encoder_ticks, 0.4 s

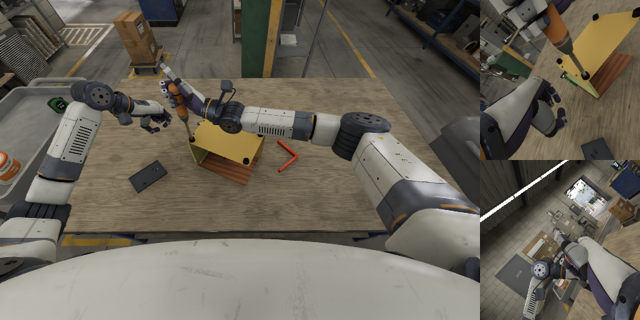R joints 69 13 -90 86 67 18 90, 510 232 419, -38 92 14, 92 35 17, 0, tips 67 94 79, 22 38 74, 5 33 68, -11 30 66, -28 42 74. L joints 29 44 -15 100 66 -81 -23, 554 286 239, 0 0 -100, -71 70 0, 5, tips 18 -33 106, 18 -61 108, 6 -44 74, -10 -40 66, -21 -39 60. Torso joints 781. Base. Head 0 58. Camera 119 0 718, 53 0 -85, 0 -100 0
2832,2193,1023,3024,2812,2258,3069,0,67,94,79,22,38,74,5,33,68,-11,30,66,-28,42,74,2376,2546,1876,3191,2802,1131,1789,5,18,-33,106,18,-61,108,6,-44,74,-10,-40,66,-21,-39,60,781,0,0,2048,2047,2707

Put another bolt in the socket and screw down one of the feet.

2833,2199,1022,3028,2811,2259,3073,0,64,96,80,22,38,70,5,36,63,-11,33,61,-28,42,71,2376,2545,1876,3191,2802,1130,1789,5,18,-32,106,18,-62,107,6,-44,74,-10,-41,66,-21,-39,59,781,0,0,2048,2047,2707
